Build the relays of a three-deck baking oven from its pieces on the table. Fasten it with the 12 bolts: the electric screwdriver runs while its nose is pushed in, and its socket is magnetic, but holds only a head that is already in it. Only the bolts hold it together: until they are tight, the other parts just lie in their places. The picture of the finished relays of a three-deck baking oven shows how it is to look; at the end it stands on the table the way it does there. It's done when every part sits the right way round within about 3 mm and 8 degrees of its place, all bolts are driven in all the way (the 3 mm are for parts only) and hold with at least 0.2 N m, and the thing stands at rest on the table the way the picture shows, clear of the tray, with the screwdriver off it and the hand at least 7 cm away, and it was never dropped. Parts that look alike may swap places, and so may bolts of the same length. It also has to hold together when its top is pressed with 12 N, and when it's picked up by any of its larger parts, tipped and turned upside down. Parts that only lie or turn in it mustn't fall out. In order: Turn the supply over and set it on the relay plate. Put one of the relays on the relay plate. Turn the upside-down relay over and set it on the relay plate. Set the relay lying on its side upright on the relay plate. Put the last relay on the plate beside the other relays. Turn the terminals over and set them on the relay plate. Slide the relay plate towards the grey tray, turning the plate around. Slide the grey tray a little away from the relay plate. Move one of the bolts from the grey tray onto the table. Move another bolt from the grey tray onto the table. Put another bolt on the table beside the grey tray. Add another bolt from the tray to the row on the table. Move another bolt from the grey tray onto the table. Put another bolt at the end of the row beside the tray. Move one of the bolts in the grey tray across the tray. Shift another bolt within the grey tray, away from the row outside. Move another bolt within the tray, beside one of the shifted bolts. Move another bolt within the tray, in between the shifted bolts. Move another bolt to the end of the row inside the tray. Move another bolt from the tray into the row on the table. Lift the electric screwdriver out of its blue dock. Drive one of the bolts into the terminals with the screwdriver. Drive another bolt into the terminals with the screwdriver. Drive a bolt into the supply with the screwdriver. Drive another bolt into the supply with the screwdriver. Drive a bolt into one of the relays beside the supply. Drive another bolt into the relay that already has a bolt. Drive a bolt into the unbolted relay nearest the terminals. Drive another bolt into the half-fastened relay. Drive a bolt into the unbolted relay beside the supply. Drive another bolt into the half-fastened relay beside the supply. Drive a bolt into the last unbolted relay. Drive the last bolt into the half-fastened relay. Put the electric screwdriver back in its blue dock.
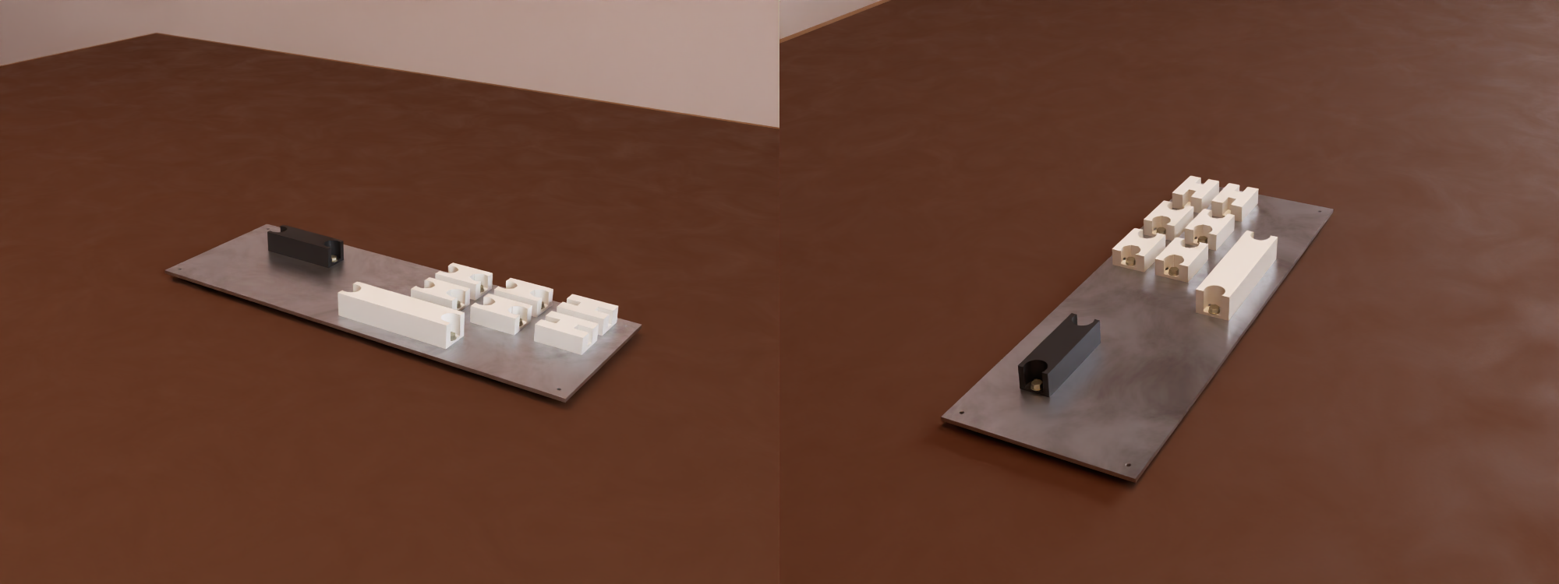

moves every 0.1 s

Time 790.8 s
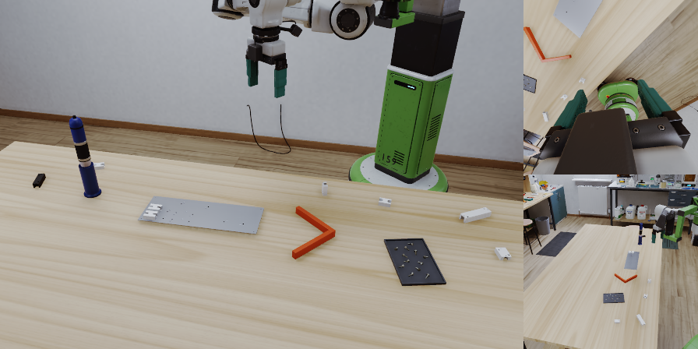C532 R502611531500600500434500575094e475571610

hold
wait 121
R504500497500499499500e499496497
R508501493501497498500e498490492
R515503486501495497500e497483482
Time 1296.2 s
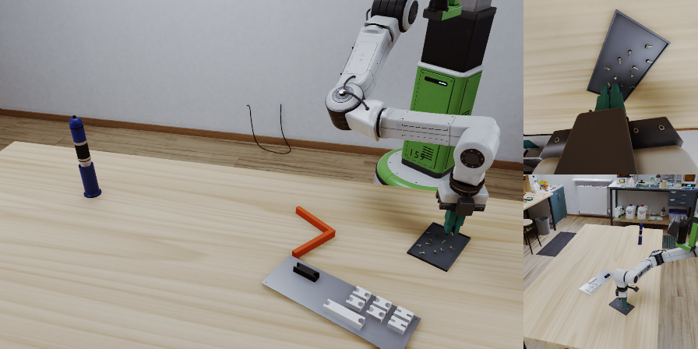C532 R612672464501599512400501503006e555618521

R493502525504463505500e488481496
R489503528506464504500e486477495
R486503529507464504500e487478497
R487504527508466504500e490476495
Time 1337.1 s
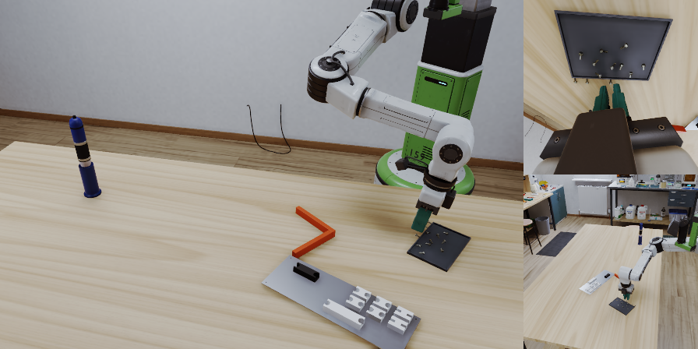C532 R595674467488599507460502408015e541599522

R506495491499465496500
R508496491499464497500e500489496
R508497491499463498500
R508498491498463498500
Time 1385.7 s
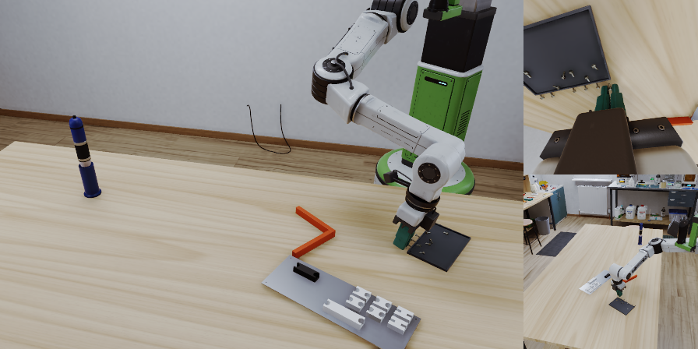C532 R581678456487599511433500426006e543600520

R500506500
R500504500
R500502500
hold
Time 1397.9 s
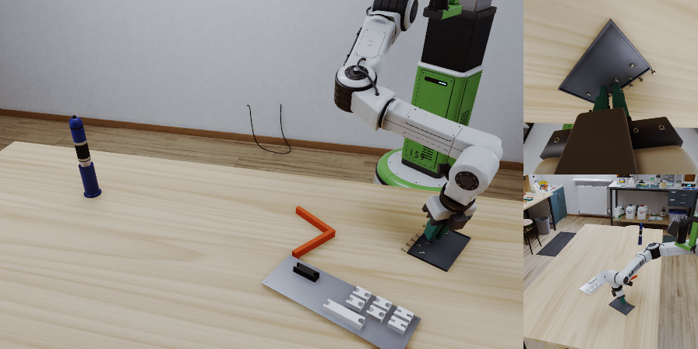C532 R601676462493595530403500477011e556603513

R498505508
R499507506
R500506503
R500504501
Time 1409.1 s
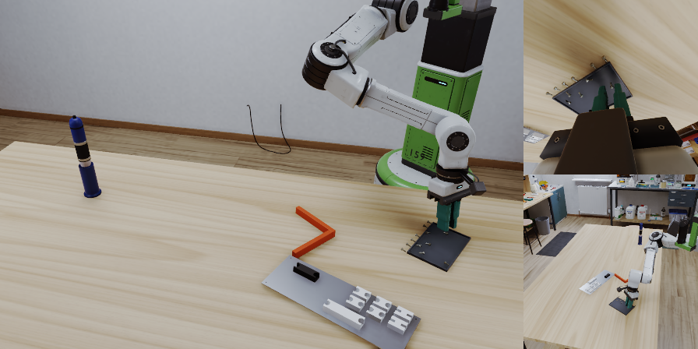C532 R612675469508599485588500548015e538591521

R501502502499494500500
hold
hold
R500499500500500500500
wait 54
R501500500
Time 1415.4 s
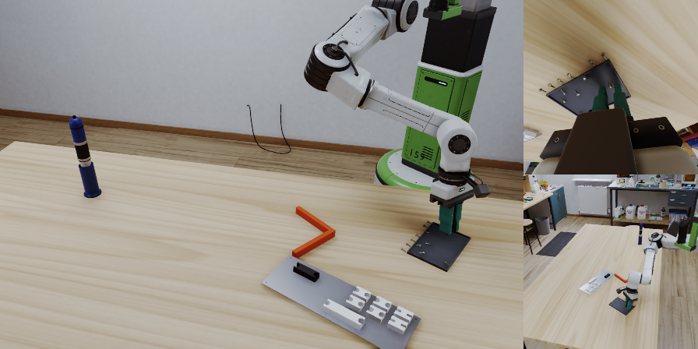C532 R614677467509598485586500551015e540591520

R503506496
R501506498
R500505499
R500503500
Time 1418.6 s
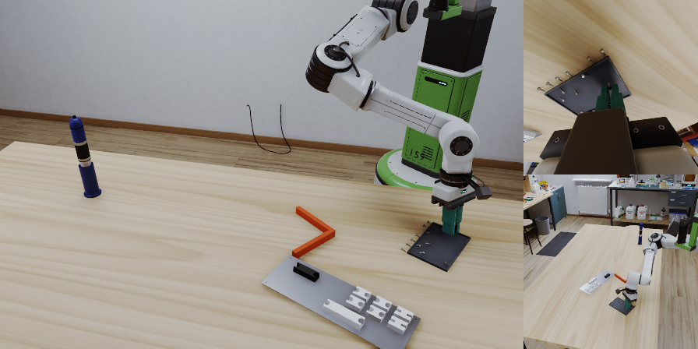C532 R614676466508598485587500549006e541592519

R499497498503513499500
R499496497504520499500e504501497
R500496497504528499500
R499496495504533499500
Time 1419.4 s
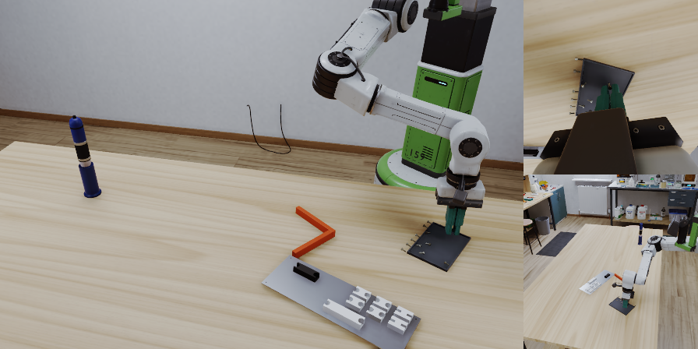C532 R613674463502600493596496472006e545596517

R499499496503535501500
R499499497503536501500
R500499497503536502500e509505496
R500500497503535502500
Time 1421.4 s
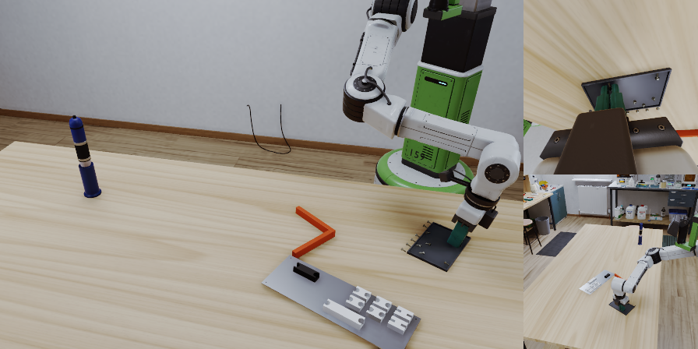C532 R615679459487598512435500424006e562609513

R500501500
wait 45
R500499500500500500505
hold
hold
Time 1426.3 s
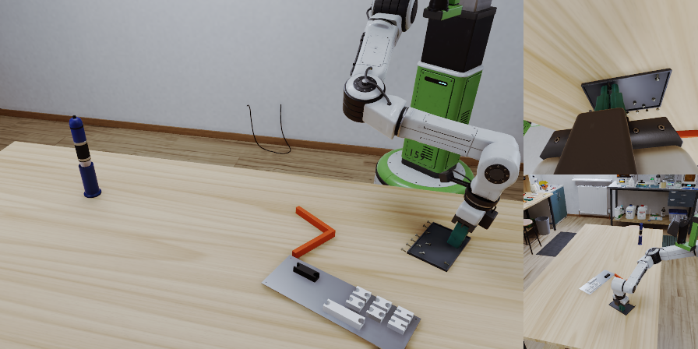C532 R614679459487598512435500424006e562609513

hold
hold
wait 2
R500498501
R500496501e498495499
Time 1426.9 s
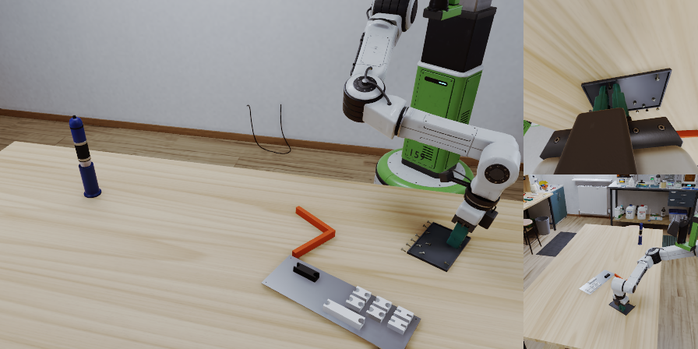C532 R615679459487598512435500424011e562609513

R499493500
R499490499500498500504
R498489500500493499500
R497489500500487497500
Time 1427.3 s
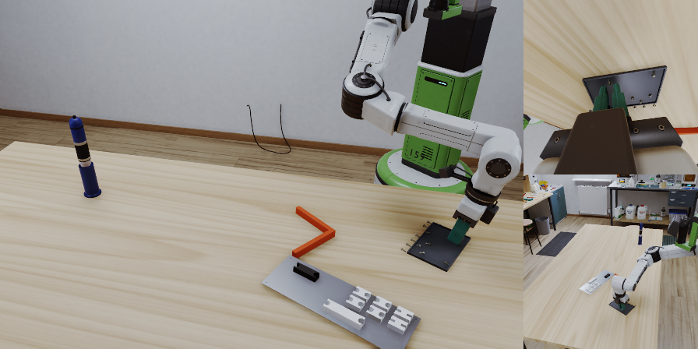C532 R614675459487598511438500421011e561606512

R496491500501479496500
R495494500501473495500
R495496500501469495500e488492502
R494497500501467495500
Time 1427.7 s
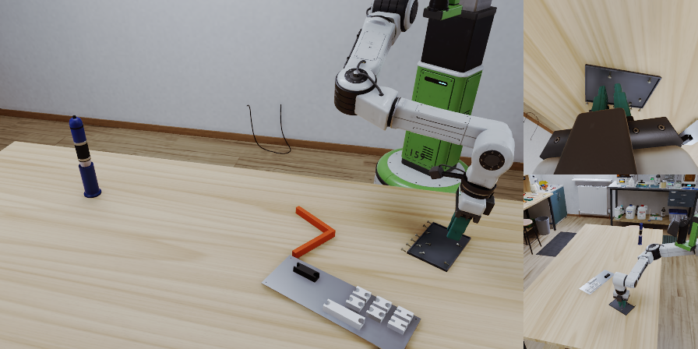C532 R612673459490599508471505404015e556604513

R494498500501466495500
R493499500500466495500
R493498500499465495500e487492504
R494498500499465496500
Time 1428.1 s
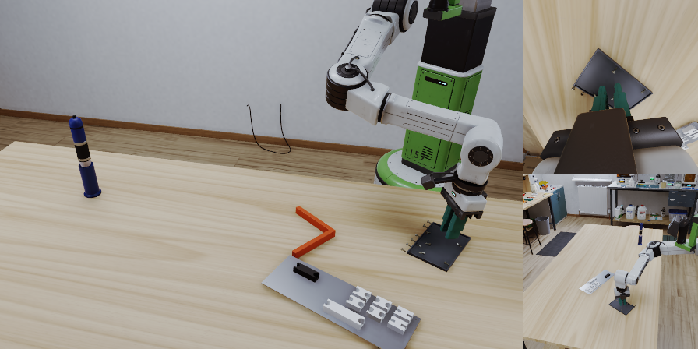C532 R609672459494600504521505402015e551601515

R494499500499466496500
R494500500499466497500
R493499500498466497500e488493505
R494499500498465497500
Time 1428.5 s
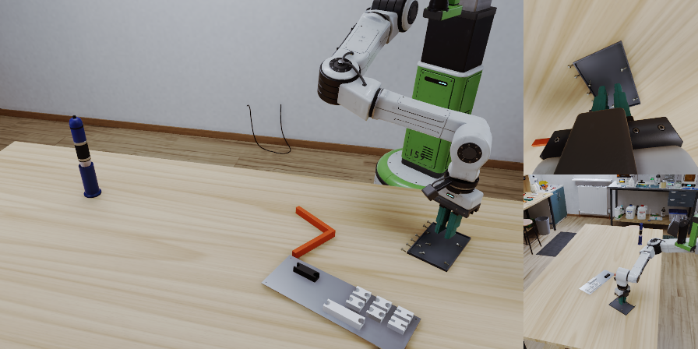C532 R607672459498600500566501425015e546599517

R493500500497465497500
R494500500497465498500
R493500500497466498500e490492505
R493500500496466499500
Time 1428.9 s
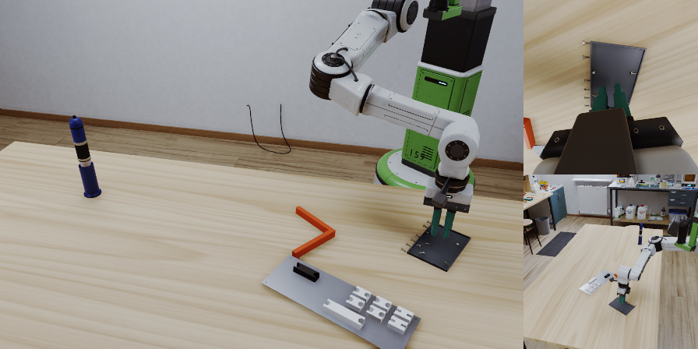C532 R604672459503600496594496467015e541596520

R493501500496466499500
R494503500496465499500
R494502499495465499500
R494502500495466500500e491493505
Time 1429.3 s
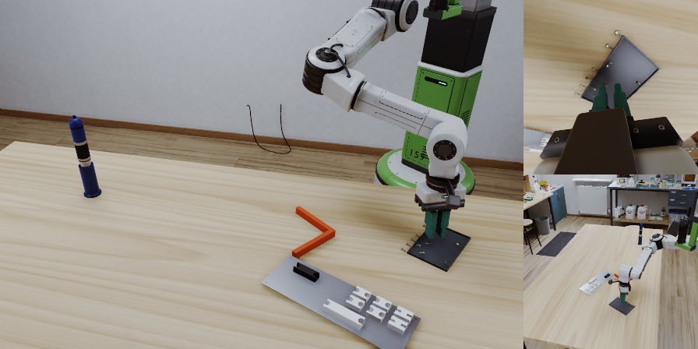C532 R601673459507599492598494517015e537594522

R494503500495467500500
R495504500495468500500
R495504500495473501500
R497503500496479501500
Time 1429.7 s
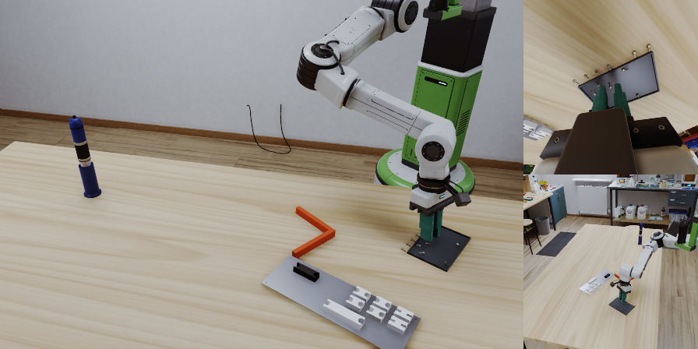C532 R599675459511599489581498559015e534592524

R498502500497487500500e497496501
R499502500498493500500
hold
R501500501500499500500
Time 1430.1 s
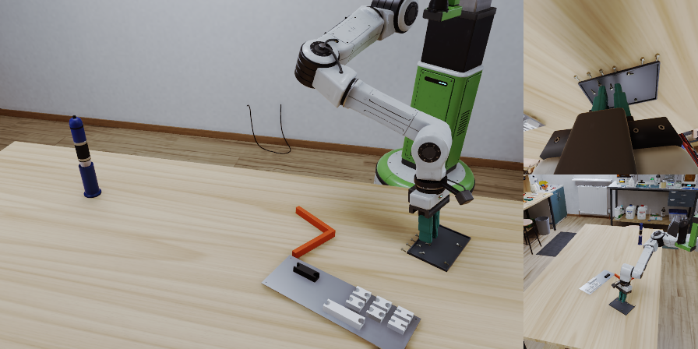C532 R598675459512598487572500569015e534591524

hold
R500500500
hold
R500499500
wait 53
R501500499
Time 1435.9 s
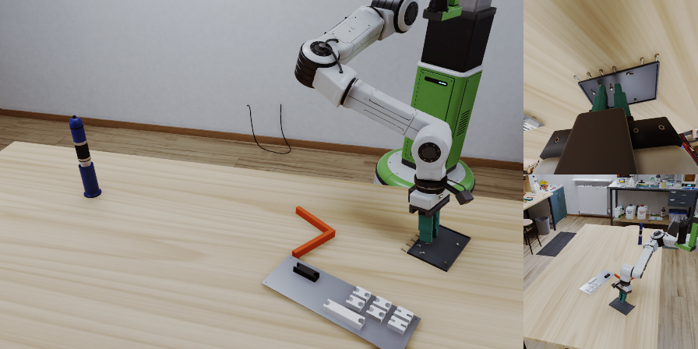C532 R598675459512598487572500569015e534591524

R502501498
R504502496
R506504495
R506505495
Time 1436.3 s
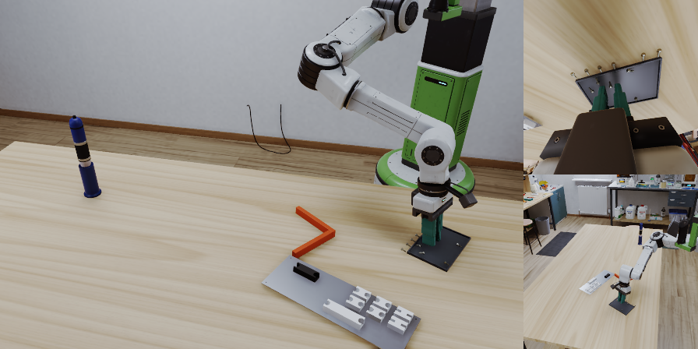C532 R600677457512598487572500569015e535592523

R504506496
R501506498
R500505499
hold
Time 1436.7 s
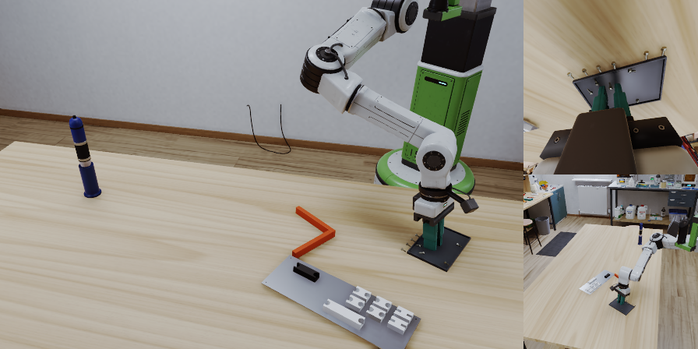C532 R601679456512598487572500569015e537594522

hold
R500500501500500500491
hold
hold
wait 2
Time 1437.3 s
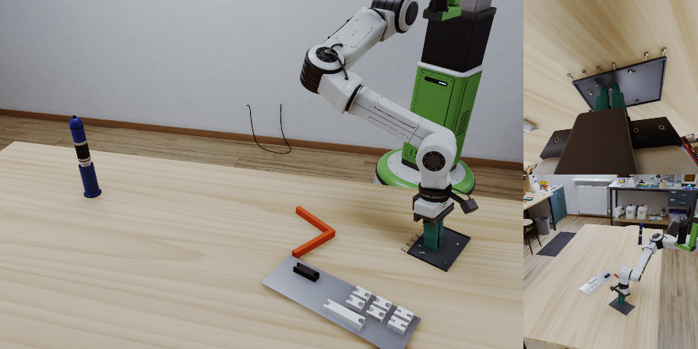C532 R601679456512598487572500569007e537594522

hold
hold
R501497500
R501494500500500500497
R500493500
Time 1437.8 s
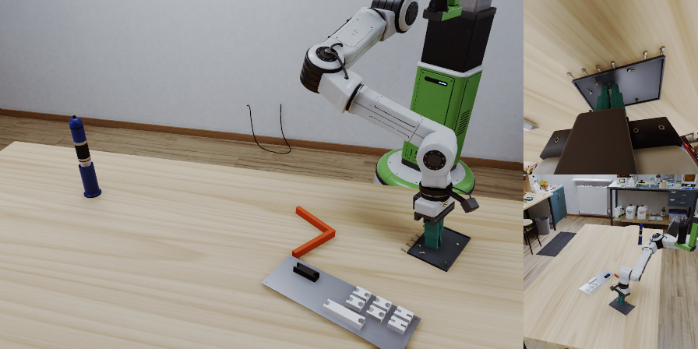C532 R601678456512598487572500569006e537593522

R500493500
hold
hold
hold
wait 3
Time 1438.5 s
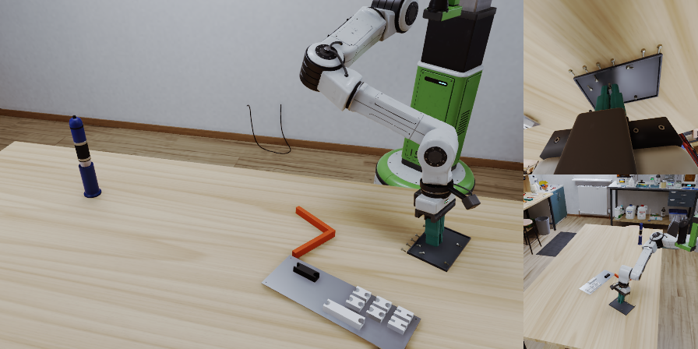C532 R601677456512598487572500569006e537593522

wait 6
R500499500
R500498500500503500500
R500498499501506500500
R501498499503512499500
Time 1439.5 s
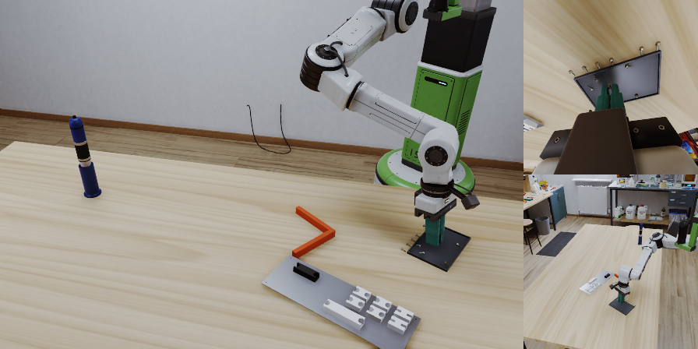C532 R601676456511599488576499565006e537593522

R501497499504518499500
R501496498504526500500
R502496497505531500500e508501495
R503497497506534500500
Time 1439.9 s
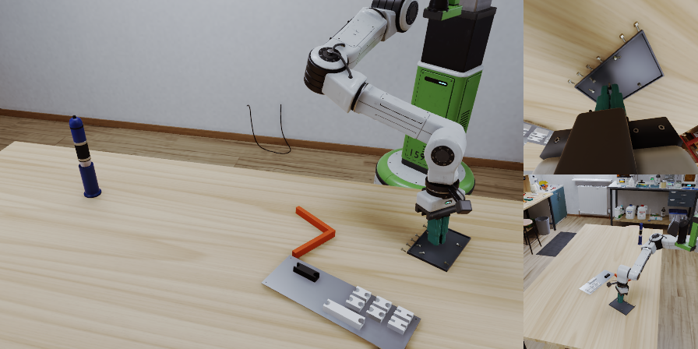C532 R602675455508599491595495530006e539594521

R502497497505535500500
R503498498505535500500
R502497498504535501500e508503494
R504498498504535501500
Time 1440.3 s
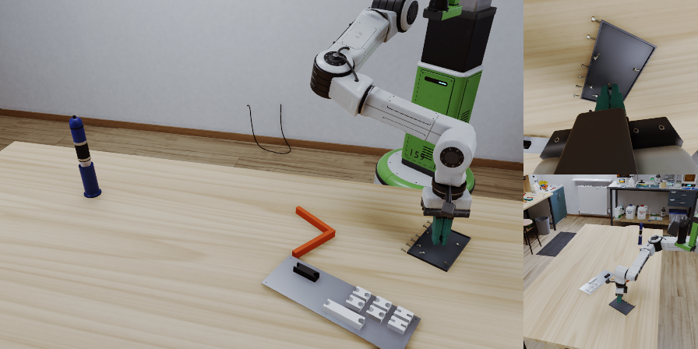C532 R603674454504600495598495479006e543596519

R503498498504535502500
R503499499504536502500
R504500500503535502500e510503495
R503500500502535503500
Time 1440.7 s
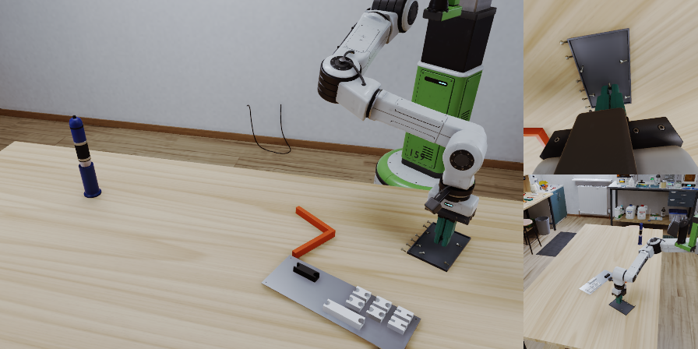C532 R604674454499600499574500433006e547598516

R503499500502535503500
R504500501502535503500
R504500501501536504500e510503495
R505501501501536504500
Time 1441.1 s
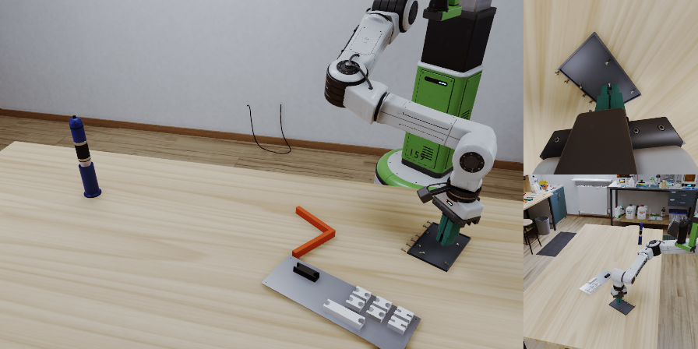C532 R606674454495600503531504405006e551600515

R505501500501535505500
R505502501500535505500
R506502501500535505500e512504496
R505502501499535505500
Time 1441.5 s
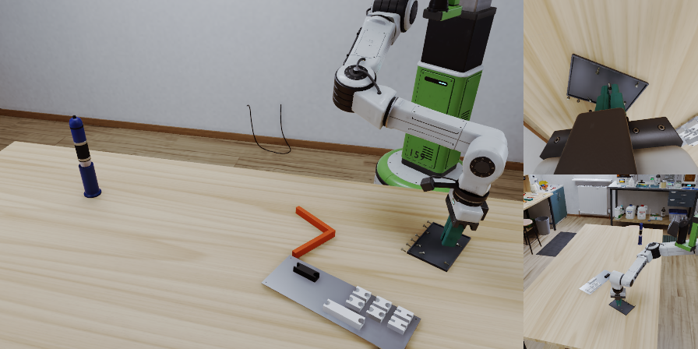C532 R608674454490599507480505402006e556602513

R506502500499534506500
R505504501499531505500
R504505500499526504500
R502506500499519503500e508502498
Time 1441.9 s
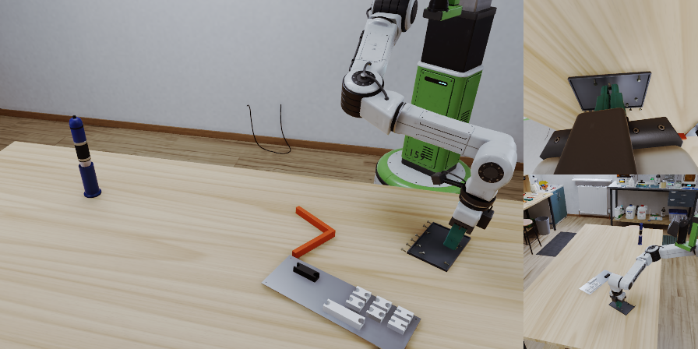C532 R610676454487599511441501419006e561605512

R502506500500512503500
R501505500
R500505500500502500500
R500503500
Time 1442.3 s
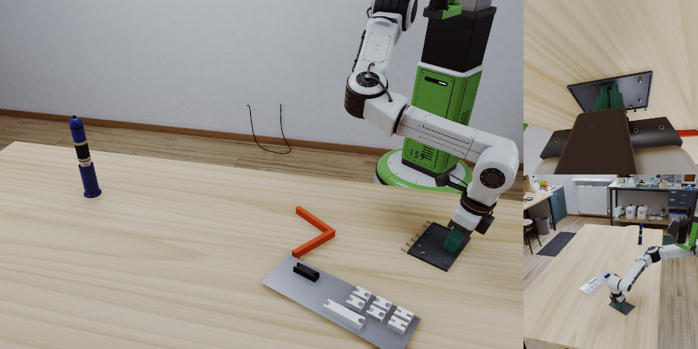C532 R610679454486598512435500424006e563606511

R500502501
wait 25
R500500500500500500505
hold
hold
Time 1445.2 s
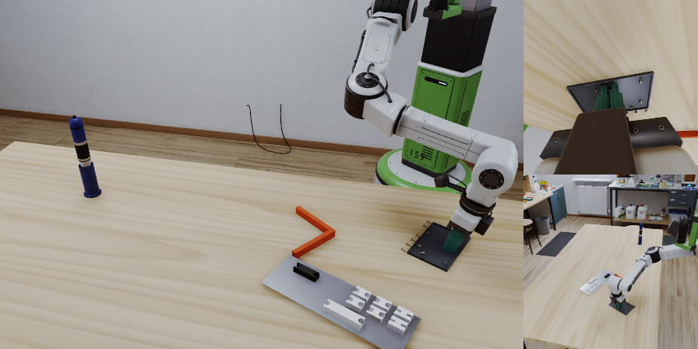C532 R610679454487598512435500424006e563606511

hold
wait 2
R500499500
R501497500
R501494500
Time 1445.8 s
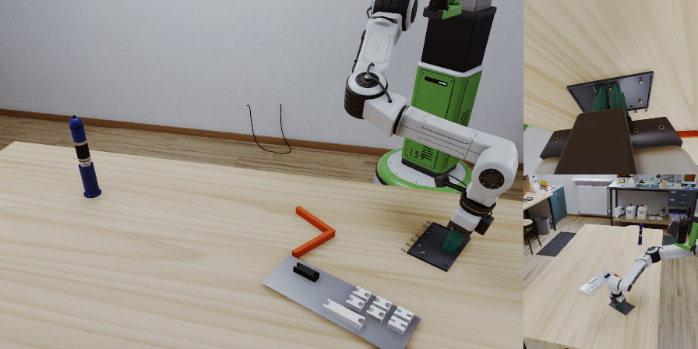C532 R610679454487598512435500424011e563606511

R500491500499501500500
R498490500499504500500
R497489499499509500500
R496489499498515500500
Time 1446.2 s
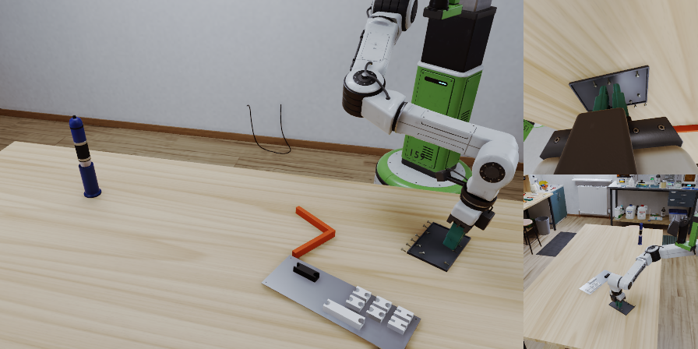C532 R610675454487599511430499429011e561605512

R495491499496523500500
R493495499496528500500e489504506
R492497499496532499500
R491497499496533499500
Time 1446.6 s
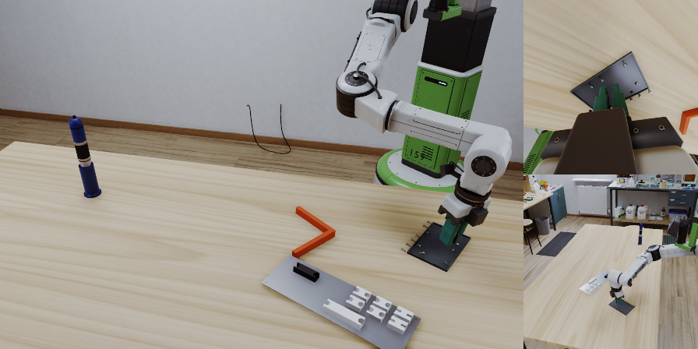C532 R607672453492599510408496461011e557607514

R491498499496534499500
R492499498496534499500e491508509
R492499498497534498500
R491499498498534498500
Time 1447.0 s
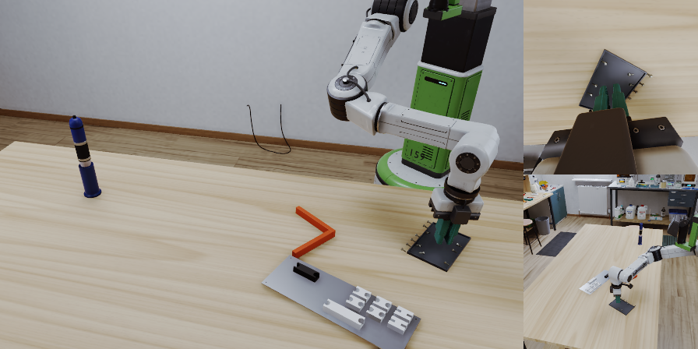C532 R603671452498600507400497510011e553611518

R490500499499534498500e492510510
R491500499499534498500
R491501498499534497500
R491501498500534497500
